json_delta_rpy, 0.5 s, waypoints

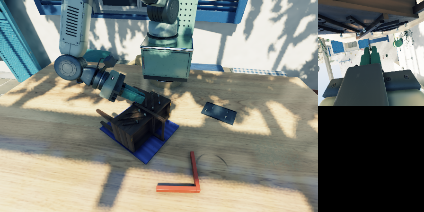R 422 -54 181, -10 86 -50, -100 -9 3, 6. Camera 816 61 502, -74 -9 -66, -14 99 1

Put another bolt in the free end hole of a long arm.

{"arm": {"position": {"x": 50.0, "y": -70.6, "z": -24.0}, "rotation": {"roll": 14.3, "pitch": 0.0, "yaw": -14.3}, "grip": 0.00}}
